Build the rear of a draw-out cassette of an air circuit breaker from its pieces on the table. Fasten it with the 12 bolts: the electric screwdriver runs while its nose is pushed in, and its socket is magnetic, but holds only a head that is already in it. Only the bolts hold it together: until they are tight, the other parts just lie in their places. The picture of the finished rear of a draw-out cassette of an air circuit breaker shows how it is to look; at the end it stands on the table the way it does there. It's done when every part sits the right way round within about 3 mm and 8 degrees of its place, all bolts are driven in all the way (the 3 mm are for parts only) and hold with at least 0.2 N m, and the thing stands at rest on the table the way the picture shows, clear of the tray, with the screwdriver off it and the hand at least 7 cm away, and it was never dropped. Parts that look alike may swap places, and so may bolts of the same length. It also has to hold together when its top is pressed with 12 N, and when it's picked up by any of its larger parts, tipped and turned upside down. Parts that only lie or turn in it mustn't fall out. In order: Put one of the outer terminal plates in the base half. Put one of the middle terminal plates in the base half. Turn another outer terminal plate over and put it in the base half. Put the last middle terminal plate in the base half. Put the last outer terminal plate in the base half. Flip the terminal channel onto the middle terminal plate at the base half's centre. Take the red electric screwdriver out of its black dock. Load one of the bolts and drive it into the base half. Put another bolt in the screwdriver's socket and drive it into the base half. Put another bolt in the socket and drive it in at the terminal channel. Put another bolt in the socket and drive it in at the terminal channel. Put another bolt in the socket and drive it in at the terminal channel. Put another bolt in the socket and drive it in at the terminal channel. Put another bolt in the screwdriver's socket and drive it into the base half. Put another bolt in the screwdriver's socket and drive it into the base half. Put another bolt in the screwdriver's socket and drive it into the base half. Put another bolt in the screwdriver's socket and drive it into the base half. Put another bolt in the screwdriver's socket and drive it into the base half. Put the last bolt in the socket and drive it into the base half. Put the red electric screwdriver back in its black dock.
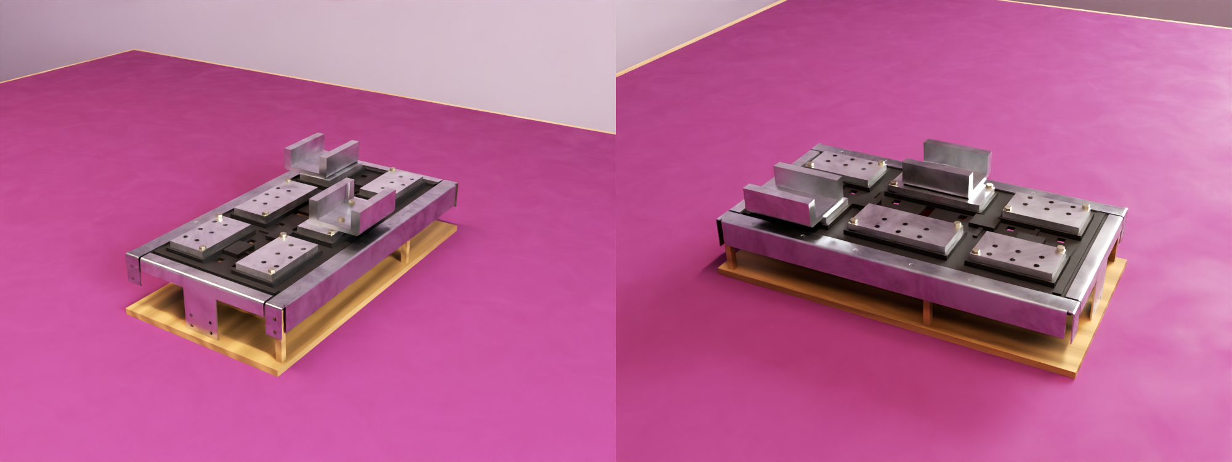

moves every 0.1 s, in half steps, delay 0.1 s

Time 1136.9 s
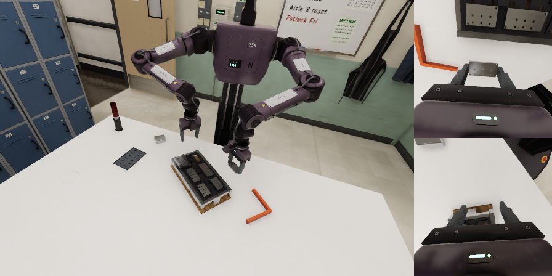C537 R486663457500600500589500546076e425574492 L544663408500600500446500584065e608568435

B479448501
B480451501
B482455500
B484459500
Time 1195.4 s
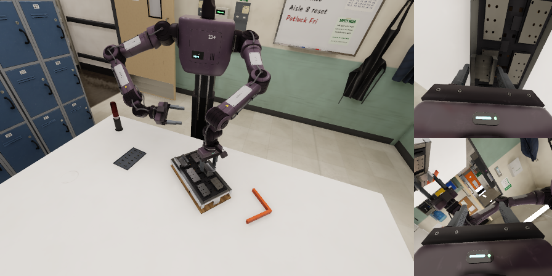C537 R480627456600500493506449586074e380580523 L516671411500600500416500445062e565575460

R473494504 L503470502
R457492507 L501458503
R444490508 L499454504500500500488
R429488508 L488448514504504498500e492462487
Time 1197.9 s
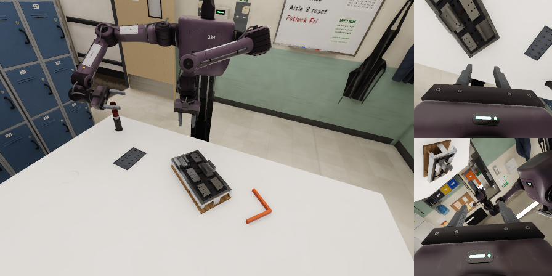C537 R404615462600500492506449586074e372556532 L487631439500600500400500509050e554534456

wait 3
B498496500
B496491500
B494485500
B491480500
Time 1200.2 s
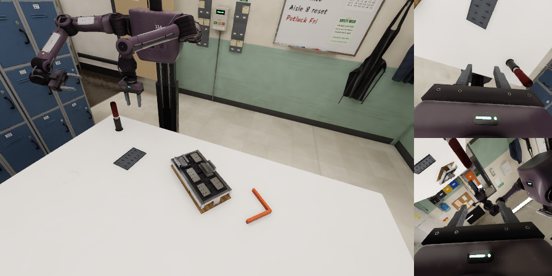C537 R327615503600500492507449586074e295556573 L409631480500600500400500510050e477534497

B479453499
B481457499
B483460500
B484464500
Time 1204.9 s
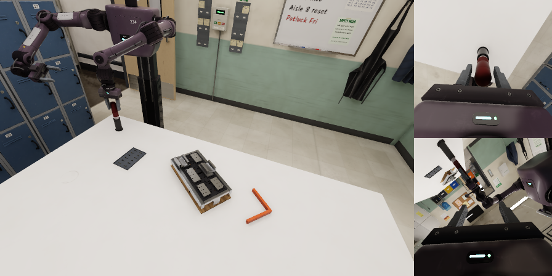C537 R287615524600500492507449586074e255556594 L372654500500600501400500510050e435547517

L502532504
L505524503
L503516502
L502508501
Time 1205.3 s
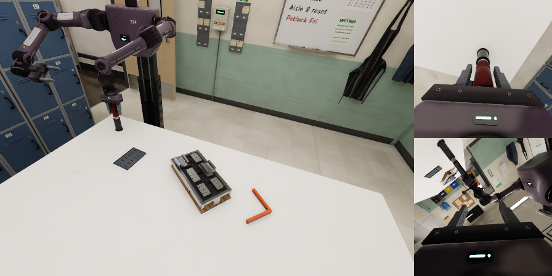C537 R287615524600500492507449586074e255556594 L372660501500600500400500510050e434551517

L502502501
L503502502500500500460
L503502502500500500460
L503502502500500500460
hold
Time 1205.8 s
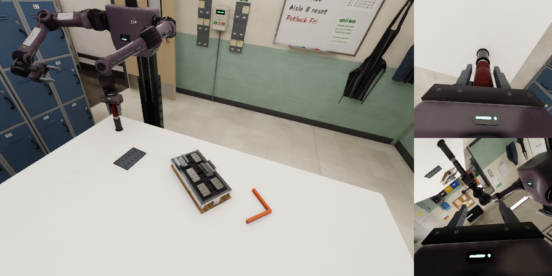C537 R287615524600500492507449586074e255556594 L372661501500600500400500510050e434552517

L503502502500500500460
L503502502500500500490
L502502504500500500490
L502502504500500500490
hold
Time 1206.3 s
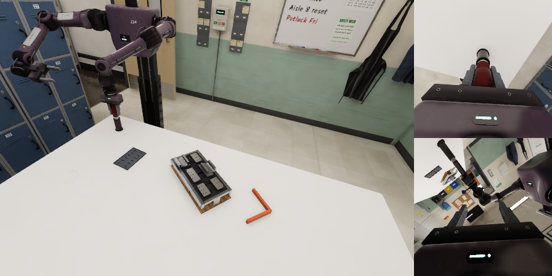C537 R287615524600500492507449586074e255556594 L372661501500600500400500510033e433552517

hold
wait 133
R506502502501500503460 L503498502
R518510498499500512460 L503482502
R529516493498500518460 L503466502
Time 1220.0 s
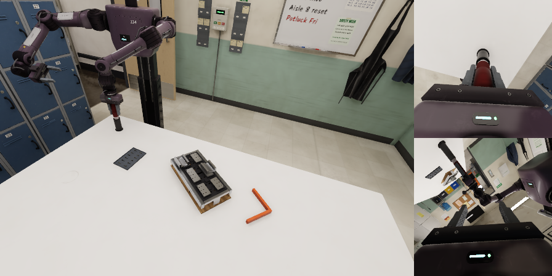C537 R288616524600502492508449586074e255556594 L372661501500600500400500510033e434552517

R529514493498500518500 L503462502
R526512494499500516460 L502472504
R522512496499500516460 L501478503e494484501
R523512499500500517500e502482487 L502478501
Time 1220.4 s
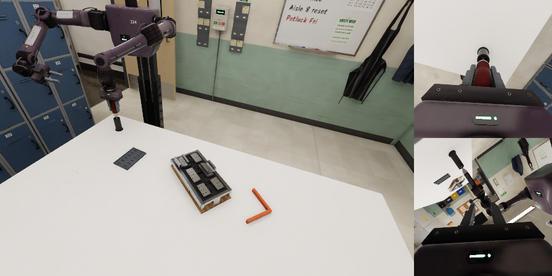C537 R294620521599515492514452586034e255552593 L372654501500600500400500510033e435548517

R528516498500500522500 L502476501e499486502
R546532490498498535500e501496488 L502464504
R562544480497498547500 L502450501
R570554480498496552500e504500481 L504450501
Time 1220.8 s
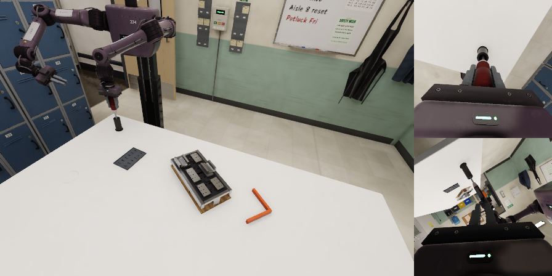C537 R302626518593536493524457587010e255548591 L372648501500600500400500510033e436544517

R569552477497496554500e506502470 L503448499e502470504
R566552477499496555500e507506458 L503446502
R566552477499496555500 L508442503
R565552476499496555500 L537452506
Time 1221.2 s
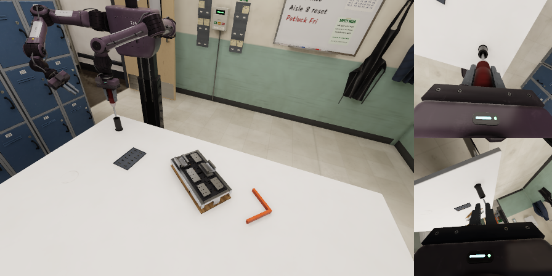C537 R317639513571570495535470588010e256549586 L372636501500600500400500510033e438538518

R566550475499496555500e534492400 L568462503
R567550476499494555500 L591480504
R566546477500494553500 L600494506
R557540476501494549500 L602498507e581490519
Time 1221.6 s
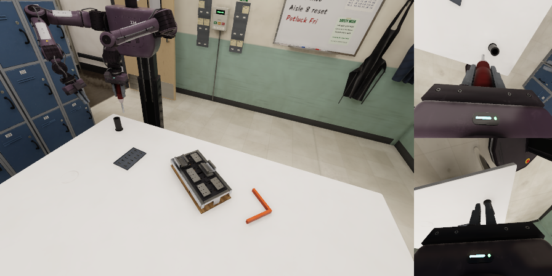C537 R331650507537593498540486590010e264547564 L388630501500600500400500510033e452533519

R548536479501496544500 L599496507
R539530485500496536500 L596496508
R531520490501496527500 L596498508
R522512493500498517500 L596498508
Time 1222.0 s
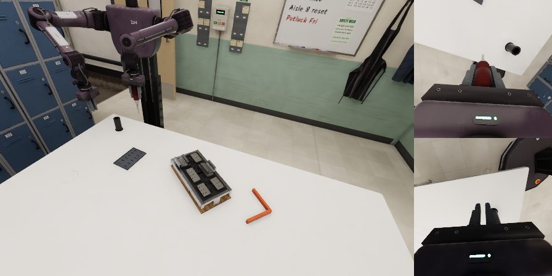C537 R341658502507600500540497592010e284547541 L410630501500600500401500510033e472531525

R513506495499498512500 L598498506e572500544
L593498506
R501500503 L586498505
L570496504
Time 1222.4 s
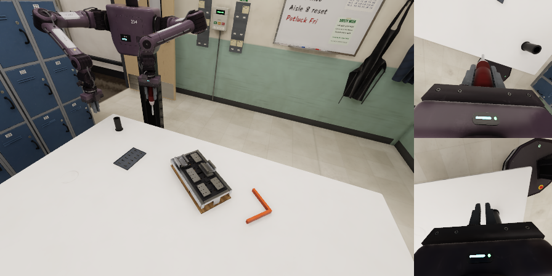C537 R344659501500600500539500592010e293547535 L432630502499600500401499510033e489532535

L554496503
L535496502
L521496502e506496509
L509498504
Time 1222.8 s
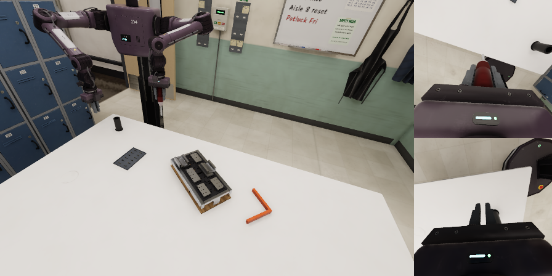C537 R344659501500600500539500592010e293547535 L443630502500600500400500510033e498533543

hold
L498496503
hold
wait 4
B502502500
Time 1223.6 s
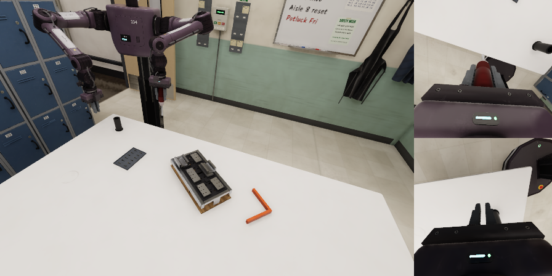C537 R344659501500600500539500592010e293547535 L443630502500600500400500510033e498533544

B507508500
B514515500
B520522500
B526529500
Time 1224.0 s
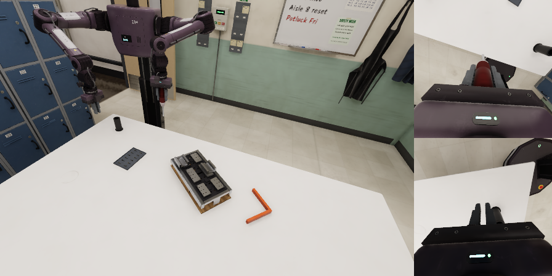C537 R347659497500600500539500592010e296548532 L447630499500600500401500510033e501533541

B532534500
B536539500
B539543500
B542545500
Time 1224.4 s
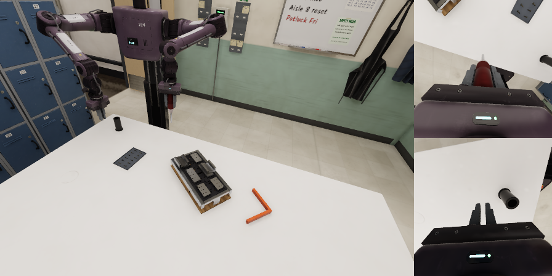C537 R363660481500600500539500592010e310548517 L462630482500600500400500510033e515533526

B544547500
B544549500
B544549500
B544547500
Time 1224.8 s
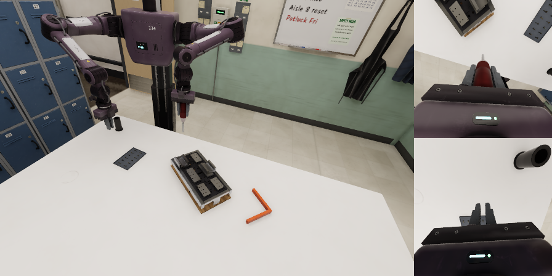C537 R383660459500600500539500592010e329547496 L482630460500600500400500510033e534533505

B542545500
B539542500
B536539500
B531534500
